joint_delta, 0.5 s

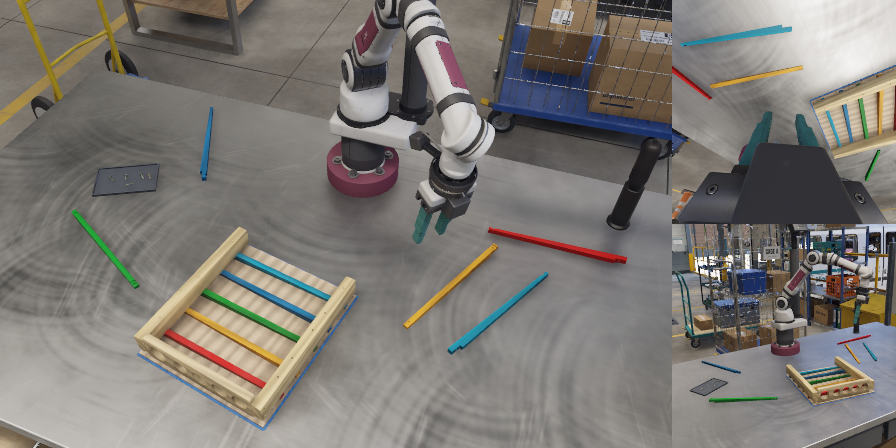R joints -37 30 82 -31 94 -38, 328 235 978, -12 -16 -98, 75 -66 2, 34. Camera 1027 354 1741, -63 -26 -73, -36 93 -2

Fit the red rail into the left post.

R345582474517462517496
